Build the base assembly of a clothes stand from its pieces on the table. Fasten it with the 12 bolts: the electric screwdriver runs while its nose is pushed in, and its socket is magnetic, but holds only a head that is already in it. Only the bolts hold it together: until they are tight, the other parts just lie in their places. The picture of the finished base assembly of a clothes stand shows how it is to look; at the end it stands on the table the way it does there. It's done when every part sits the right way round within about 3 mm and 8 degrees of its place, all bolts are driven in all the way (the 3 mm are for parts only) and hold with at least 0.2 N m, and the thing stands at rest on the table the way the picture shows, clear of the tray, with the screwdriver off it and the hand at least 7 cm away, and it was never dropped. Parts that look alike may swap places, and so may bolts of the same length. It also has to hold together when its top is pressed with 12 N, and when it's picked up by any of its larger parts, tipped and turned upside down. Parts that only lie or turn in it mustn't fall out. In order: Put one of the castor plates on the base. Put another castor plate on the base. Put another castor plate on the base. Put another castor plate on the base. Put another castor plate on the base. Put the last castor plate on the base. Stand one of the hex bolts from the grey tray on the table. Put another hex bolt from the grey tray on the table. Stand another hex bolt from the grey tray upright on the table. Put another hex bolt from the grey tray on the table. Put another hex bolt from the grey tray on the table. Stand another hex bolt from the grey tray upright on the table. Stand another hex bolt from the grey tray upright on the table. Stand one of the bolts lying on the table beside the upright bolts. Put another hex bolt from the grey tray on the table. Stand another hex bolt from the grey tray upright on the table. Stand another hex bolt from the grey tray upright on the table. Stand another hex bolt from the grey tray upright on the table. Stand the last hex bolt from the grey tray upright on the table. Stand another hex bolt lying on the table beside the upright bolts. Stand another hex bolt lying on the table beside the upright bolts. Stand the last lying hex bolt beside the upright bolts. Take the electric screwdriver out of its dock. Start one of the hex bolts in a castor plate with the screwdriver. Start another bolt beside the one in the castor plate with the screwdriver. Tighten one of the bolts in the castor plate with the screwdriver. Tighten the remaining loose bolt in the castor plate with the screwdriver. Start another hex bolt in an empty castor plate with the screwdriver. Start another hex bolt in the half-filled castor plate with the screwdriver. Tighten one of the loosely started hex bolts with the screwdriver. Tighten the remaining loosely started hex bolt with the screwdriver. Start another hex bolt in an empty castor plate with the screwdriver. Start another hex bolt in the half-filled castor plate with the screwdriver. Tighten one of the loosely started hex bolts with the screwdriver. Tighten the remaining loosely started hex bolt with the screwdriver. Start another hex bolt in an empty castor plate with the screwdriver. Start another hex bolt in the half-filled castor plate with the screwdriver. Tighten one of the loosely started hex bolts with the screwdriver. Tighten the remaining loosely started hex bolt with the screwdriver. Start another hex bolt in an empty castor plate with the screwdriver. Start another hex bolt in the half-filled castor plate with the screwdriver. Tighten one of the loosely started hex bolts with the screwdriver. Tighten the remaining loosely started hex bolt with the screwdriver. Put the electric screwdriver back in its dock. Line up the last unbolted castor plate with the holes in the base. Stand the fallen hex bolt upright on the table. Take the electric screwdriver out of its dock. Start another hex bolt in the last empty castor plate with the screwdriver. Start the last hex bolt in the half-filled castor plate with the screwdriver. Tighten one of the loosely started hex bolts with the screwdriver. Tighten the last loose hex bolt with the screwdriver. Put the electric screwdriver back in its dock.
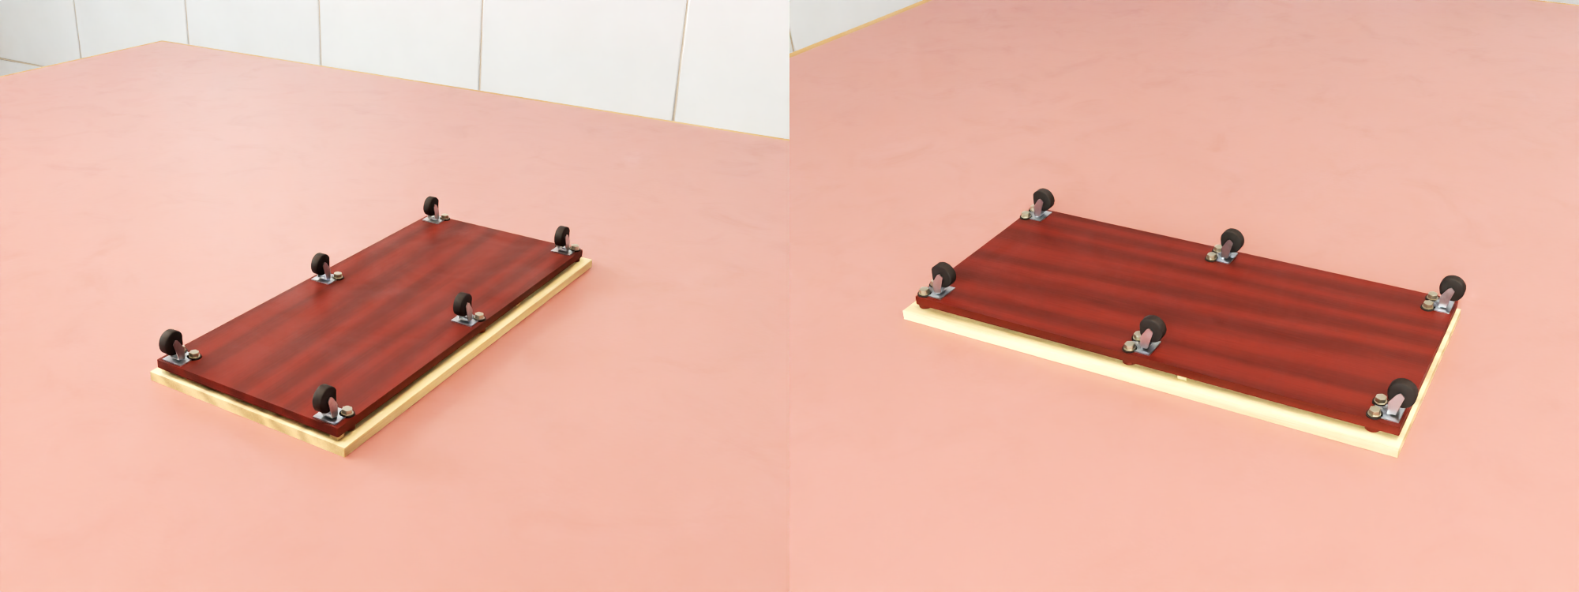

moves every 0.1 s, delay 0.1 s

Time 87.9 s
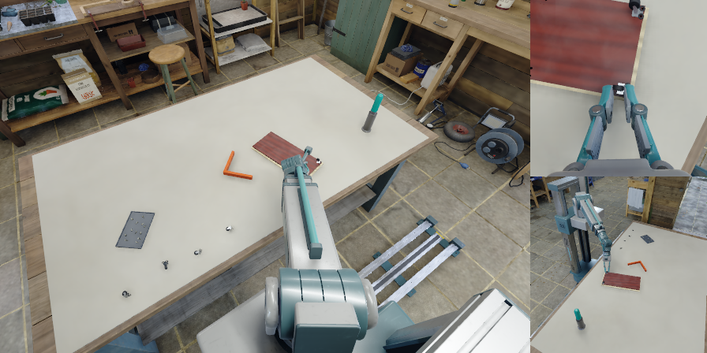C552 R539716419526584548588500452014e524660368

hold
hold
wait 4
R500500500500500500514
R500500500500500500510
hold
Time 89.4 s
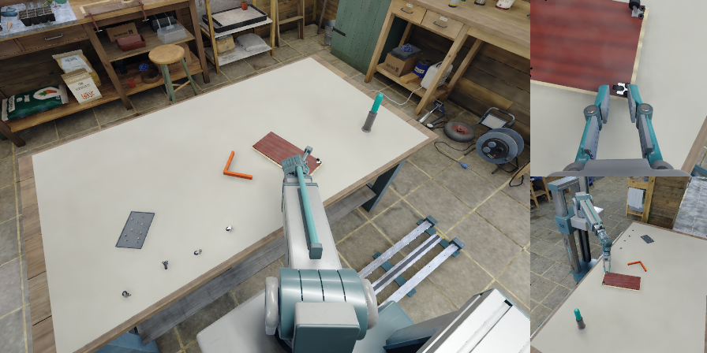C552 R539716419526584547588500452024e524659368

R500489500
R500488500
R500490500
hold
hold
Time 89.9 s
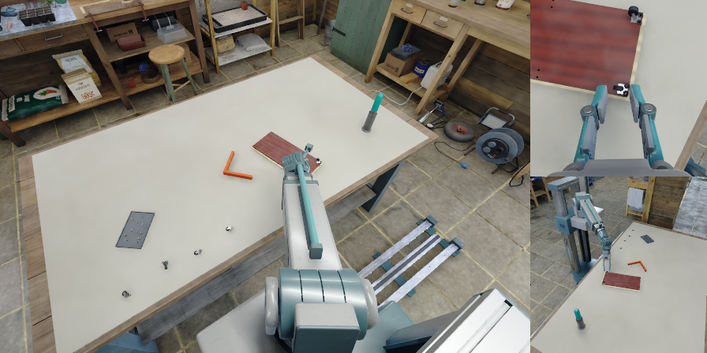C552 R539712419526584547588500452030e524656368

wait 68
R499498501
R495489503499500501500
R488481507497501502500
R476476515493502505500
R462475521490503507500
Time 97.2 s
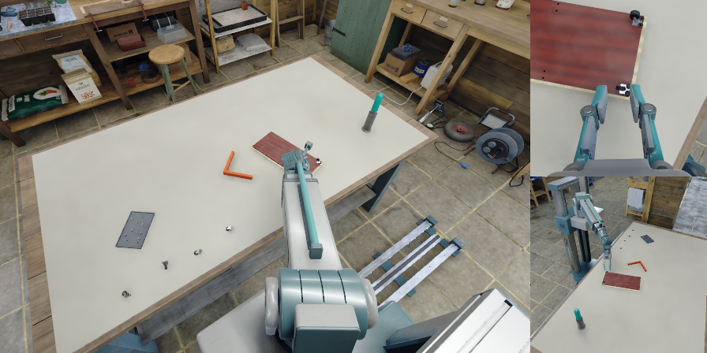C552 R537710419525585547588500452030e523654369

R449478522486504510500
R440482514483505511503
R437488497481504513500
R435494480479504514500
R436498467477503515495
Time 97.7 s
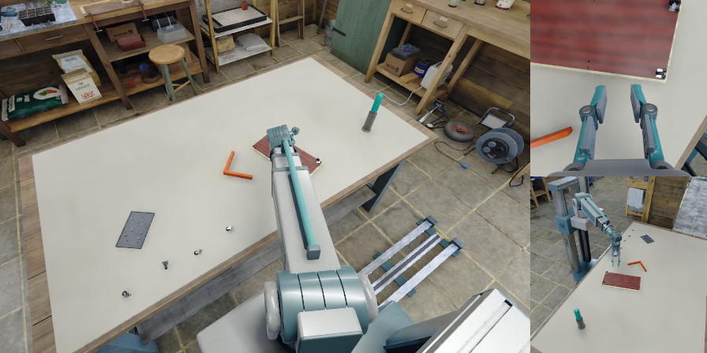C552 R519701425517594529585501447033e512643384

R436500461476502515500
R438502459475500515500
R439502458474499516500
R439502458474499516500
R440501456474498516500
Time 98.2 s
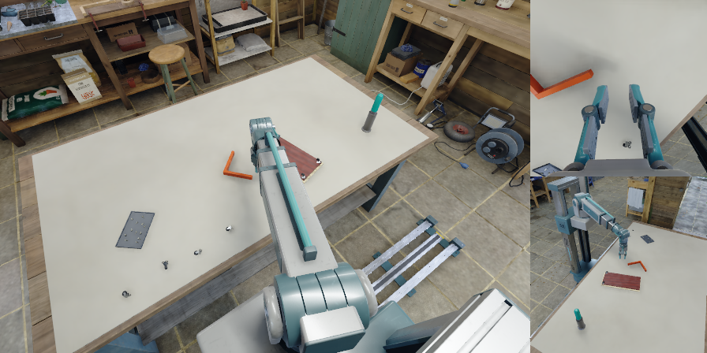C552 R494701411498600498583500444028e500640388

R442502453474497515500
R449506449475496515500
R462514446476495514500
R476521444478495513500
R489526447480495512500
